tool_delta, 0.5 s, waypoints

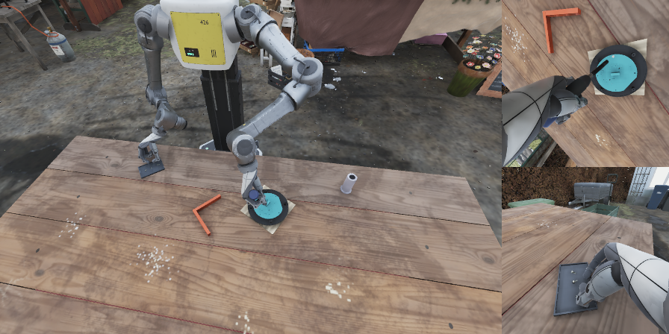R -510 849 725, 7 85 -52, -100 3 -8, 3, tips 17 37 122, 19 65 124, 7 47 80, -11 43 72. L 52 699 411, 77 52 -38, 62 -76 21, 0, tips 25 -80 122, 25 -84 102, 6 -54 85, -13 -44 81. Base. Camera 870, -2 78 63, 100 2 0

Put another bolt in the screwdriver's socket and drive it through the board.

R503504502507499488500t500500500i500500499m500500500r500500500 L500501499500500499500t503484487i500506499m500501496r500500495 B500500500
